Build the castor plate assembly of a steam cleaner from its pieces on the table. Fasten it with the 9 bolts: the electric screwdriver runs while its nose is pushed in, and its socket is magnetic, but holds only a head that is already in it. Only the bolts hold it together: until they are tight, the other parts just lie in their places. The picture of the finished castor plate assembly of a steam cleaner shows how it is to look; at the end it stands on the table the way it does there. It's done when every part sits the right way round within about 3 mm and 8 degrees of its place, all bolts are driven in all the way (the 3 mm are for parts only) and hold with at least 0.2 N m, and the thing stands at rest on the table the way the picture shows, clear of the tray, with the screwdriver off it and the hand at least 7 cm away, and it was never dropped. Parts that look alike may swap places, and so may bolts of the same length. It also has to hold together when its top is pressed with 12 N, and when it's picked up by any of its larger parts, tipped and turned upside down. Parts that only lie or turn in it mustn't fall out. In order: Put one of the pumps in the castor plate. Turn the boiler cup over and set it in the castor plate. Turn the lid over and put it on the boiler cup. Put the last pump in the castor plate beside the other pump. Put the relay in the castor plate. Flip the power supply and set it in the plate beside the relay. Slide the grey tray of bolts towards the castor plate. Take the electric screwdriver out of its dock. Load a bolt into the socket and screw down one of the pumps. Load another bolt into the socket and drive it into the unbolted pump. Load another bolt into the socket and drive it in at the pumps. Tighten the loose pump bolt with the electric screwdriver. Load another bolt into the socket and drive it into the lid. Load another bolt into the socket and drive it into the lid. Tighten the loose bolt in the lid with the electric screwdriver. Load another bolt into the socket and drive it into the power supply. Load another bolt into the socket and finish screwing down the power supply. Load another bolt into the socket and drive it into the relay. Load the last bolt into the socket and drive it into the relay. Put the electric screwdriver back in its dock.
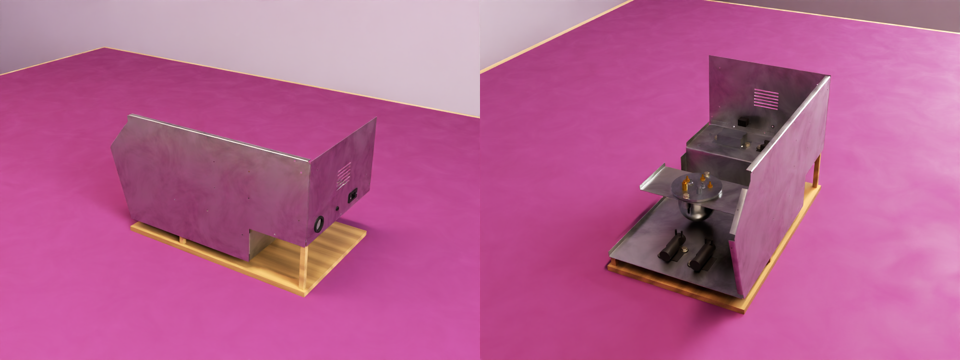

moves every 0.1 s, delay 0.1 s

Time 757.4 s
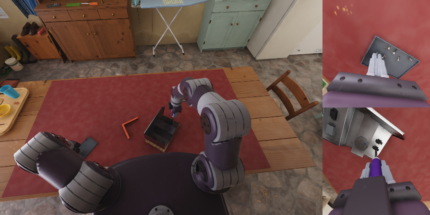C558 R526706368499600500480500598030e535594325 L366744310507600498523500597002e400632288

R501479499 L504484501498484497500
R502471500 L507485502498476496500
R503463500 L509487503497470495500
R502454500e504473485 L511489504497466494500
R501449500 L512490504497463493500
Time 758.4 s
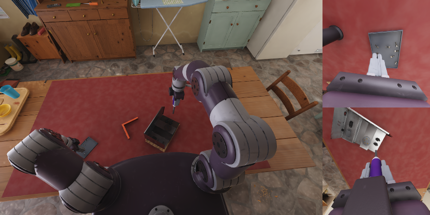C558 R523671368497600499489501599030e536570315 L375736314525597503427517566002e397626290

R469494490494523506500 L513492504491464492500
R467498488494526507500 L512490504491464492500e492490505
R465499487493527507500 L513490504491464492500
R464497487493527507500 L516490505491464491500
R464496488493527507500 L520492507490465491500
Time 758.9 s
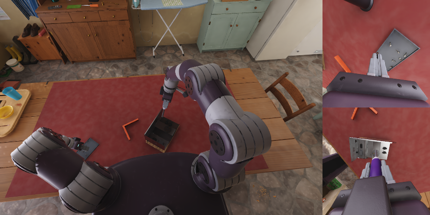C558 R506672362485598492532513594030e531572316 L381735317535594507406534504002e395625291

R466497489493527507500 L525492510488465490500
R467499489492527507500 L530492513487465490500
R466499489491526506500 L535492516486465490500
R465498488489526506500 L539493517486466489500
R464497488488526505500 L538493517486466489500
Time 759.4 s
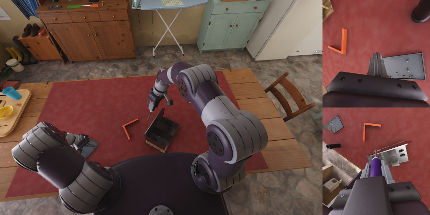C558 R488671357470595489569530566030e526573315 L396732324544589511431541440002e399620297

R465497488487525505500 L537493517485466489500
R466497488486524505500 L537493517483467488500
R466497488486525506500 L538494517483467487500
R466497489486525505500 L538494517483468488500
R466499489486524505500 L537494516483469488500
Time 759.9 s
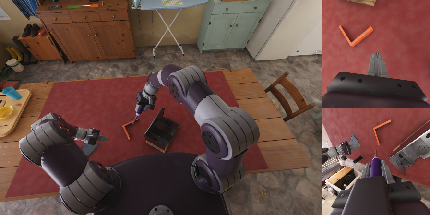C558 R469671351456588483586547521030e520575315 L415729333554583515487525404002e405618304

R468503489487522505500 L532493514485473489500
R472509491489519504500 L525494511488479491500
R480521494492514503500 L517496508491485494500
R488531497495509502500 L511498504495491496500
R496535499498505502500 L506499502498496498500
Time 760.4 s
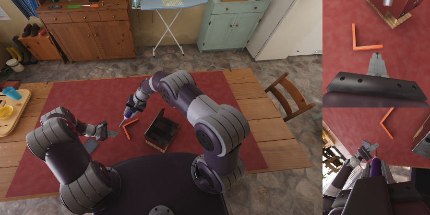C558 R455678347445582482584552483031e514583317 L428727339560578518528501404002e409618309

R500531499
R502523499
R502514499
R502507499
R502501499
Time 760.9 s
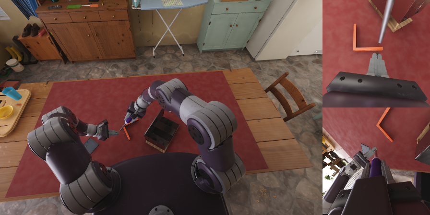C558 R454691347444581483582553480031e512592319 L428727339560578519530500404002e409618308

hold
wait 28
R500499499
R497501498
R495504496
R493507495
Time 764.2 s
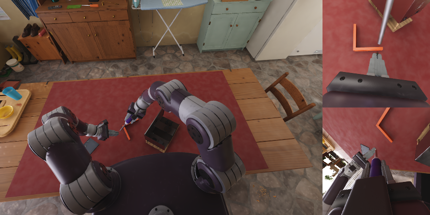C558 R453692347444581483582553480031e511593319 L428727339560578518530500404002e409618309

R493507496
R495506497
R497503498 L501498499
R499502498
R500501499
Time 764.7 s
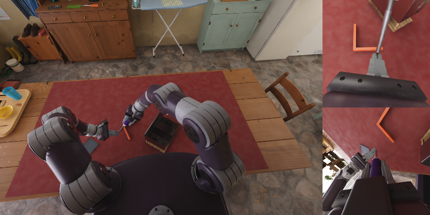C558 R450695345444581483582553480031e509596319 L428727339560578518530500404002e409618309

hold
L501499499
hold
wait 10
R501499498
R501500498
